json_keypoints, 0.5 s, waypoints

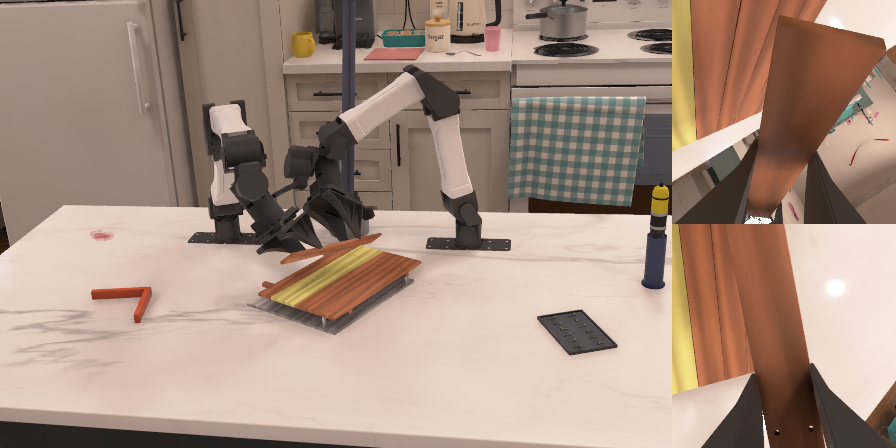R 449 12 916, 10 60 -80, 20 77 60, 34. L 325 71 884, 82 25 -51, 18 74 65, 34. Camera 2036 417 1634, -90 -20 -38, -19 98 -6
{"right": {"points": [437.3, -59.2, 1011.9, 443.9, -8.4, 900.0, 454.9, 33.3, 932.8]}, "left": {"points": [226.2, 40.8, 945.6, 329.7, 90.6, 901.5, 319.8, 50.5, 866.4]}}

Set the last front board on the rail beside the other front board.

{"right": {"points": [437.4, -61.1, 1010.1, 445.0, -8.2, 899.8, 454.9, 30.1, 930.0]}, "left": {"points": [226.5, 40.8, 946.0, 331.2, 96.6, 906.5, 318.6, 44.3, 861.5]}}
